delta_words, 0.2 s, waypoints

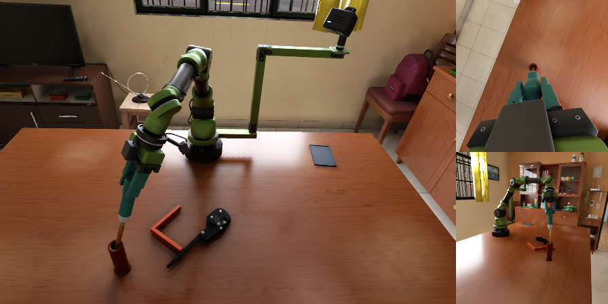R -210 499 501, -40 87 -27, -56 0 83, 37. Camera 797, 3 61 79, 100 -5 0

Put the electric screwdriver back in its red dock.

R left 11 down 19 near 7 tipaway 0 close 10
